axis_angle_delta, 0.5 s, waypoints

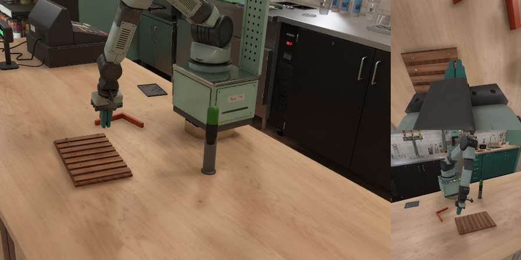R 391 -89 73, -2 -24 -97, -100 7 0, 6. Camera 1018 1282 736, -54 -73 -41, -82 57 6

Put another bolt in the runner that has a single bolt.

position: 2.2 2.5 -0.7; rotation: -0.73 0.02 -0.68 6.4; gripper: 0.0
